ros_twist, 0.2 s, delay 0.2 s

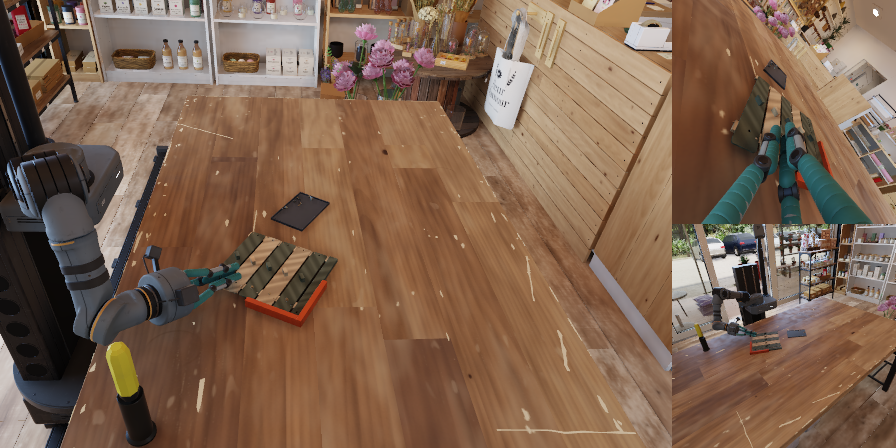R 496 -262 44, 66 70 -27, 19 20 96, 9. Base. Camera 624 -1090 802, 9 80 -60, 100 -6 6

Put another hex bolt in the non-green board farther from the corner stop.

twist: {linear: {x: 0.001, y: 0.000, z: -0.011}, angular: {x: 0.00, y: 0.00, z: 0.00}}
gripper: {position: 0.008}
cmd_vel: {linear: {x: 0.000, y: 0.000}, angular: {z: 0.00}}
